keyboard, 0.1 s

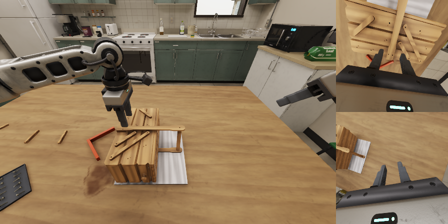R 344 192 296, -27 82 50, 88 0 48, 31. L -144 280 316, 0 100 0, 0 0 -100, 46. Base. Camera 481, 0 62 78, 100 0 0

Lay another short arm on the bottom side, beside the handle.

R> d5 s4 e1 L> d5 w1 e1 B -2 0 -1.0
